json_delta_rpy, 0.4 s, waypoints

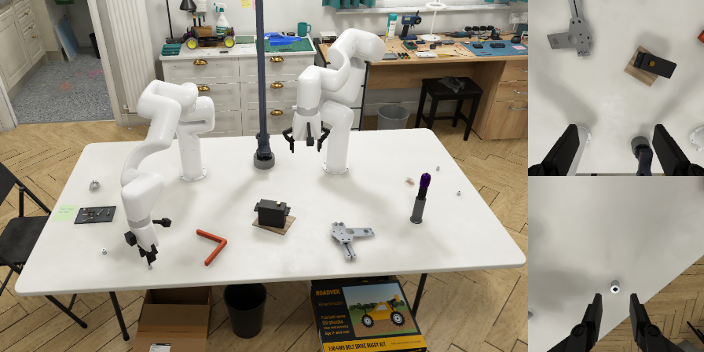R 634 -441 835, -1 0 -100, 75 67 0, 36. L 367 135 1066, 0 0 -100, 0 -100 0, 89. Camera 1769 -90 1938, -82 4 -58, 6 100 -2

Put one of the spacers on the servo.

{"right": {"position": {"x": 5.8, "y": -9.1, "z": -35.8}}, "left": {"position": {"x": 0.1, "y": -0.1, "z": 0.0}}}
